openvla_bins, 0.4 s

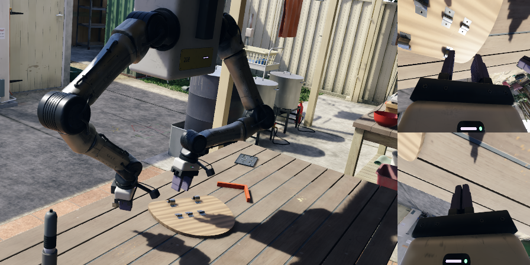R -243 245 1493, -11 81 58, -14 56 -82, 1. L -66 197 1625, -28 95 16, -64 -6 -76, 36. Base. Camera 801, 13 -94 -30

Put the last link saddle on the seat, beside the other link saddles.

198 119 119 180 155 147 1 158 102 63 124 53 153 97 128 128 128
